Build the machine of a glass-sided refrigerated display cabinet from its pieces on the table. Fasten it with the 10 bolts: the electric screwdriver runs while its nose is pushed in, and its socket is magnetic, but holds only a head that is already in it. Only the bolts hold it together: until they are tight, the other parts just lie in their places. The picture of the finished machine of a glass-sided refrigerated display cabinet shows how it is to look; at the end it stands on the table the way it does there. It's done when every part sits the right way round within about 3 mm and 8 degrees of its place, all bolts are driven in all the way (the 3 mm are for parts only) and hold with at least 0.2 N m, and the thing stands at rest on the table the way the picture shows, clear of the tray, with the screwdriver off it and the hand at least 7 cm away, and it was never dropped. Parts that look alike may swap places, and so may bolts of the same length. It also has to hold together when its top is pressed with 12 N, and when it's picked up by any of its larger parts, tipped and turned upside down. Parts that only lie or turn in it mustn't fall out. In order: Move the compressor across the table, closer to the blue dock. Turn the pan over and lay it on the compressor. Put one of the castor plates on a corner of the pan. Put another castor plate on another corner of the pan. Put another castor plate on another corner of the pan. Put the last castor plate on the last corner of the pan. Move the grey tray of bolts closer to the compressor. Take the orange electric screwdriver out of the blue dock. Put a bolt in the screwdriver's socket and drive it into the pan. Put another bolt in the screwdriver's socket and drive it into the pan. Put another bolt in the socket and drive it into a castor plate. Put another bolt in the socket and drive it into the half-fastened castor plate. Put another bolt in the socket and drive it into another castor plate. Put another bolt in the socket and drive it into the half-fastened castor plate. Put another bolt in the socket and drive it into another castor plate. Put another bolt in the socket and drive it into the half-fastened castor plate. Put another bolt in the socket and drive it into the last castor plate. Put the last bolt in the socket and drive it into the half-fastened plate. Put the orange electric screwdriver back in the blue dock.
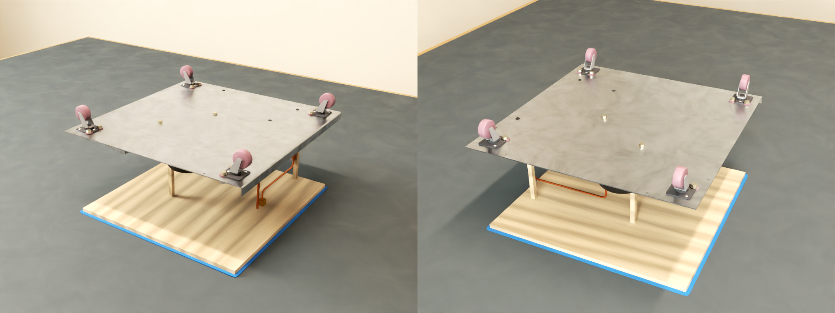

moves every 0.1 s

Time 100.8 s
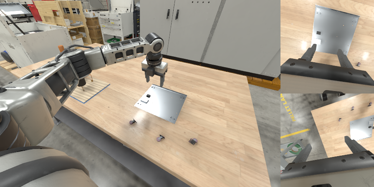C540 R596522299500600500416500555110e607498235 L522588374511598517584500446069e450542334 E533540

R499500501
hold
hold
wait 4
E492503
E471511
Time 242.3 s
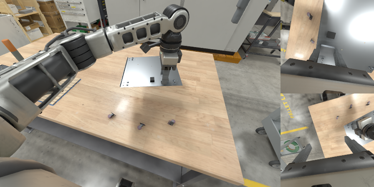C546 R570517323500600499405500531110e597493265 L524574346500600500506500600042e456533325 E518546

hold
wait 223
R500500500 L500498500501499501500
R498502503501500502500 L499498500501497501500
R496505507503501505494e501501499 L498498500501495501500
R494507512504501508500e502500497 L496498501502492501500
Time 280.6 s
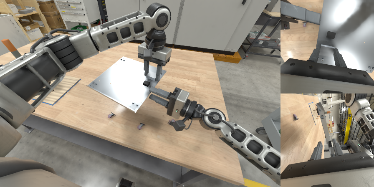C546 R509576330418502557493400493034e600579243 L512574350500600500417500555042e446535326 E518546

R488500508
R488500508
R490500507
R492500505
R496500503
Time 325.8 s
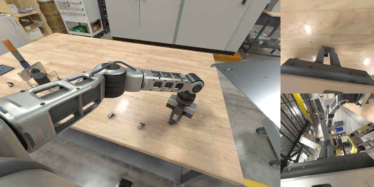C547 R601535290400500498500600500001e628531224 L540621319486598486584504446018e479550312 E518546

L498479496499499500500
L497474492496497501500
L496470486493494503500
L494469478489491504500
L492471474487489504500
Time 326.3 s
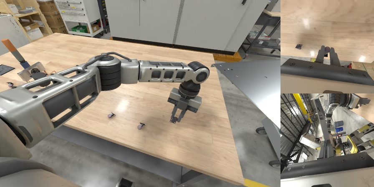C547 R601535290400500498500600500001e628531224 L539606313485596475589502454018e476546315 E518546

L491473475487489504500
L493476477489491504500e493496503
L495480481491493504500
L497485486493495503500
L497491490495496502500
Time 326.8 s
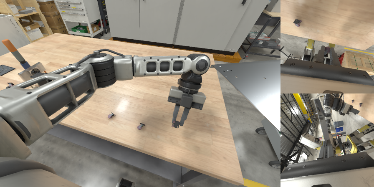C546 R599534292400500499500600500001e626530226 L534594305484589457594501466018e471544320 E518546

L498495495497498501500
L500498498
hold
hold
hold
hold
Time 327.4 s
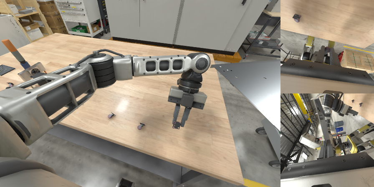C546 R599534292400500499500600500001e626530226 L534592303484587453595501468018e471544320 E518546

R499499501 L499500500500499499500 B499500503
R497499503499499502500 L497500501 B499500509
R494498506499498502500 L494500503500498500500 B498500517
R493498509499497501500 L492500504500497500500 B497500524
R492498510499497501500 L491500503500497500500 B495500530
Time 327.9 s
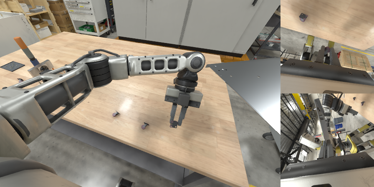C547 R597538293400501493501600500001e627533227 L530596301487587452597500474018e468548317 E518546

R492498510500498502500 L491500503500497500500 B494500536
R492498510500498502500 L492500503500497500500 B493500542
R492498510499497502500 L492500503 B493499547
R492498509499497502500 L492500502500498500500 B492499553
R493498508499498502500 L492500503500497500500 B492500558
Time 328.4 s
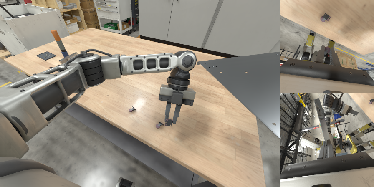C546 R597538299401500489500600500001e628534237 L531596304489587452597500478018e465549319 E518546

R492498508500498501500 L492500502500497500500 B491500563
R491498508500498501500 L492500502 B490499567
R493499506499498502500 L493499502500498500500 B489499571
R495499505499498502500 L494499502 B489499575
R494498505 L495500502500499500500 B488499577
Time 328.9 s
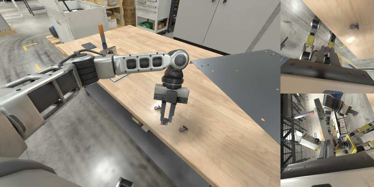C546 R588538304402500483500600500001e623534240 L521596305492587451599500484018e458549320 E518546

R494498505500499502500 L495500501500499500500 B488499579
R496498503500499502500 L496499500500498500500e495497502 B488499581
R497499503 L497500501 B488499583
R497498502499499501500 L497500501 B488499584
R498498501 B487499584
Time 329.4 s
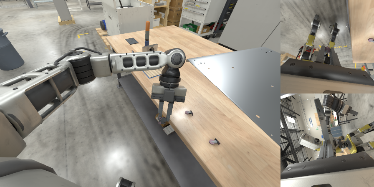C546 R583533310402501480500600501001e619530247 L516592309494587451599500487018e452544324 E518546

B487500583
B488500582
R500498499500501502500 L501500499 B488499580
R502498498499501502500 L502500499 B488499578
R503498496 L503499499500501501500 B489499576
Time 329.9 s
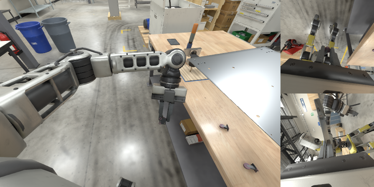C546 R588535308401500485500600501001e620531248 L521593310491587451598500482018e454545326 E518546

R503499496499501501500 L503500499 B489499573
R504499496499502502500 L504500499500501500500 B490499569
R504498494499502502500 L505500498 B490499565
R504498494 L505499498500502500500 B491500560
R506498494499502501500 L505500498500502500500 B492500555
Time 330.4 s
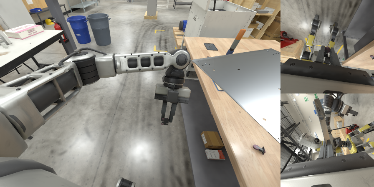C546 R592537304401500486500600501001e625534243 L526595307490587451598500481018e459548322 E518546

R506498493 L506500498500502500500 B493500550
R507499492499502502500 L507500498500502500500 B493499545
R507499491499503502500 L507500497500503500500 B494499539
R507498491499503502500 L508500497500503500500 B495500533
R507498491499502502500 L508499497500503500500 B496500526
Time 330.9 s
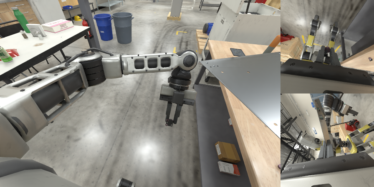C546 R593535299400500491500600501001e624532235 L527594305488587452597500477018e463546321 E518546

R507498491499503502500 L508499497500503500500 B497500520
R508498489499503502500 L509500496500503500500 B498500513
R508499489499503501500 L509500496500503500500 B499500506
R507499489499503501500 L508500496501503500500
R506499491499502502500 L507500497
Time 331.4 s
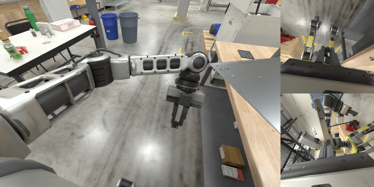C546 R598536293400501497501600500001e626532227 L532594302485587453596501471018e468546318 E518546

R504498494499501502500 L504500498500501500500
R502498497 L502500499
hold
hold
hold
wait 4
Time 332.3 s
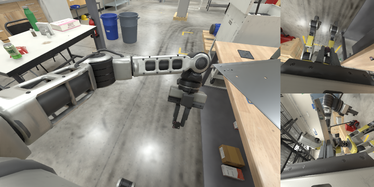C546 R599536291400500497500600500001e626532226 L533594302485587453595501470018e470546318 E518546

B502500500
B507500499
B514500499
R501499500 B520500499
L501500500 B526500498
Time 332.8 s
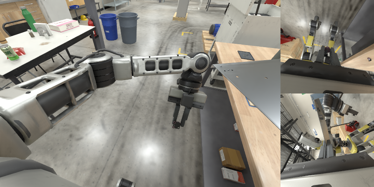C546 R600536289400500498500600500001e626532222 L534594301484587453595501469018e470546316 E518546

B531500498
R500499500 B537500498
R500499500 B542500497
R501499500 L501500500 B547500496
R501499499499501502500 L501500500500501500500 B551500496
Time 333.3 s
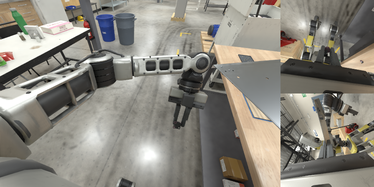C546 R601535292400500498500600500001e627532224 L535593302485587453595501470018e470546316 E518546

B555500496
B559500496
B563499496
B566499496
B568500496
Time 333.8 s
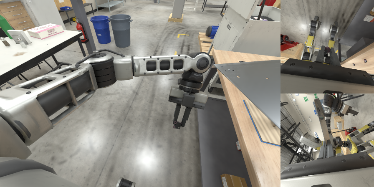C546 R602537293400500499500600500001e627533223 L536595304484587453595501469018e471547317 E518546

B570500495
L500500500 B571500495
R501499499 B572500495
B572500495
L500500499 B572499495
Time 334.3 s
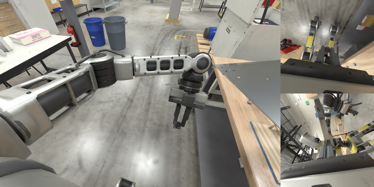C546 R602540294400500498500600500001e628536225 L536598305485587453595501470018e472550317 E518546

B572499495
B571500495
B569500495
B566500495
B563499496
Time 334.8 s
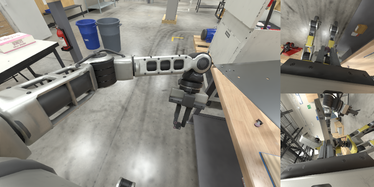C546 R602537295400500498500600500001e629534227 L537595306485587453595501470018e472547318 E518546

R499498500 B561499496
L499500500 B558500496
B553500496
B548500497
R499498499 B544500497
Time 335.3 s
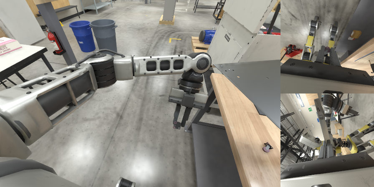C546 R602537292400500498500600500001e628533224 L536595303484587453595501470018e472547316 E518546

L499499500 B539500497
B534500498
R499498500 B528500498
B522500498
L499500500 B516500499
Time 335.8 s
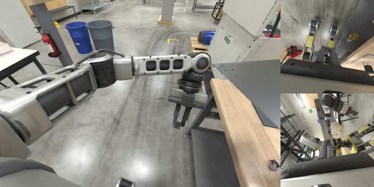C546 R602536293400500498500600500001e629533226 L536594303484587453595501469018e473547318 E518546

L499500500500499500500 B511500500
R499498500499499501500 B505500499
R500498499 L500500499 B501500495
R502498495500501502500 L503499498500501500500 B501500488
R505498491500503502500 L506499496500503500500 B504500478
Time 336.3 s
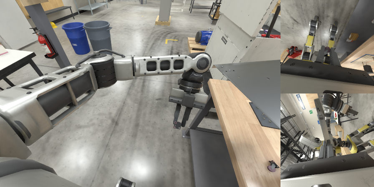C546 R601535291400501497501600501001e629532226 L535593302485587452596500471018e472546317 E518546

R508499488499504502500 L510500495500504500500 B506500468
R510499485499504502500 L511501495501504500500 B507500459
R510499484499504502500 L511500494501504500500 B508500451
R508498485499503501500 L510499494500504500500 B509499444
R507498487499503501500 L510500494500503500500 B510499438
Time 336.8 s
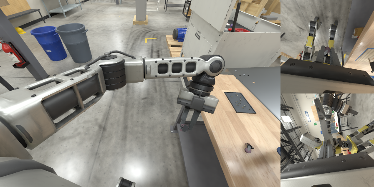C546 R608534283400501507501600500001e630530219 L544593301480587454592501461018e480544317 E518546

R507498488499503502500 L509500495500503500500 B511499432
R505499489499503502500 L507500495500503499500 B512499427
R504499491 L505500496500502499500 B512499424
R504498493499502501500 L504500497500502500500 B512499421
R502498494 L503500498 B512499420
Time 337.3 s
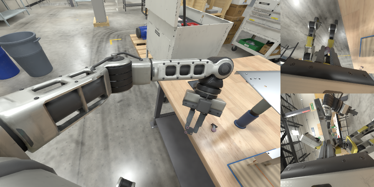C546 R608534276401501514501600500001e625529210 L545592298477587456589500455018e482543314 E518546

R501498496 L502499498 B513499420
R500499499499500502500 B513500422
R499499501 L500500501 B512500425
R498498502499499502500 L498500501 B511499428
R498498504 L497500501500499500500 B510499432
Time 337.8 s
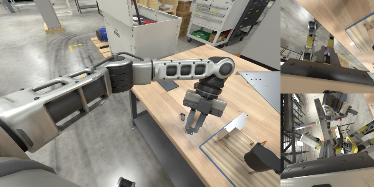C545 R610538273401501514501600500001e627533206 L546596295477587456589501455018e484547311 E518546

R497498507500498502500 L496500502500498500500 B510499438
R495498509 L494500504500498500500 B509500445
R494498511499497501500 L492500505500497500500 B508500453
R493499511499497501500 L491500505500496500500 B506500461
R492498513499496502500 L491500505500497499500 B505499469
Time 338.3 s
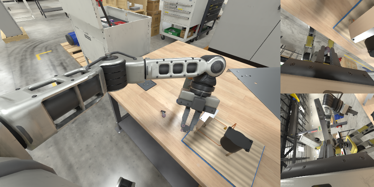C546 R608537281400501506501600500001e630533213 L543595297481587454593501463018e482547313 E518546

R491499513499496502500 L490499505500497500500 B503500478
R491499515499496502500 L489499506500496500500 B502500489
R489498515499496502500 L487500506500496500500e484498507 B501500497
R490498514499497502500 L489501505500496500500 B500500499
R494499508500498502500 L494500503 B500500497
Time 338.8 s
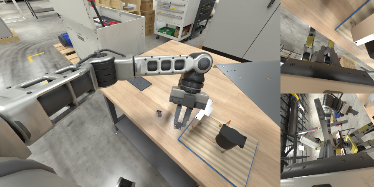C546 R603537289400500499500600500001e630534223 L537595300484587453595501469018e474547316 E518546

B501500495
R501498499499500501500 B501500494
R501498499 L501500499 B501500493
R501498498499501502500 B501500491
R501499497 L502499499 B502500490
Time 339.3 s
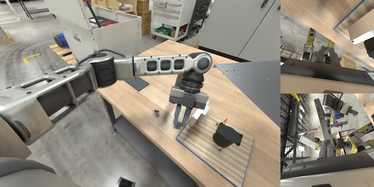C546 R602538288400500500500600500001e628535223 L536597300484587453595501468018e473549317 E518546

R502499497 L502500499500501500500 B502500489
L502500499 B502500488
R501498498499501501500 B502500486
R501498497 L501500499 B502500485
B502500485
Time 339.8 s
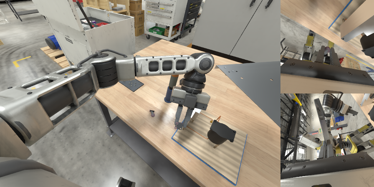C546 R602538287400501501501600500001e628535221 L537597300484587453595501468018e474549316 E518546

R500499499 L501500499500501500500 B503500485
R500499499 B503500484
R501499498 L501500500 B503500483
R501498498499501502500 B503500482
L501499499 B503500482
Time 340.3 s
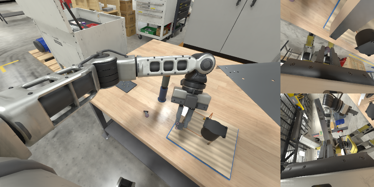C546 R601538286400500502500600500001e626535220 L536596300483587454594501466018e472548317 E518546

B502500483
L500500500 B502500483
B503500483
B503500483
B503500484
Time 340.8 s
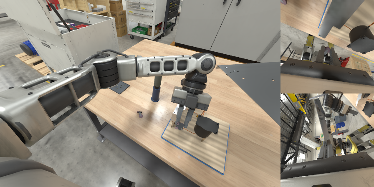C546 R603537291400500500500600500001e629534225 L537595303484587453595501468018e474547318 E518546

R499498500 L499499500 B502500485
B502500485
R499499501500499502500 L499500500 B502500486
R499499501 L499500500 B502500487
R498498502 L498500501500499500500 B502500489
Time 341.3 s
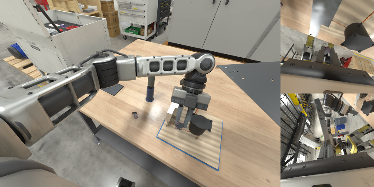C546 R604540290400500500500600501001e629537224 L538598302483587453595501467018e475550318 E518546

R498498502 B502500490
R498498502499499501500 L498500501 B502500491
B501500492
R499498502 L498500501 B501500493
R498498502 L498500500500499500500 B501500495
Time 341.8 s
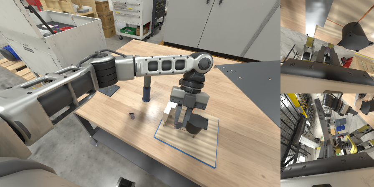C547 R603540294400501499501600500001e629537228 L537598305484587453595501469018e474550321 E518546

R498499503499499502500 L498500501 B501500497
R498499502 L498500501
R498498502 L498499501500499500500
R498498502 L498499500
hold
